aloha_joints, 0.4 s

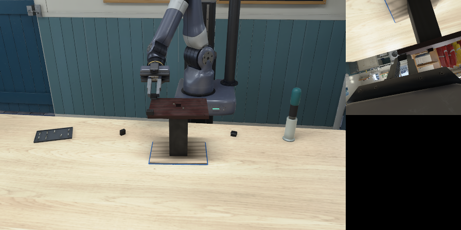R joints 46 17 131 108 45 37, 415 -151 212, 87 7 -48, -7 100 1, 22. Torso joints 466. Base. Camera 1507 50 649, -90 -11 -43, -11 99 -1
[0.803, 0.290, 2.281, 1.878, 0.784, 0.643, 0.20, 0.466, 0.000, 0.000, 0.000]

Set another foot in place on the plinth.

[0.801, 0.308, 2.283, 1.899, 0.788, 0.617, 0.00, 0.466, 0.000, 0.000, 0.000]
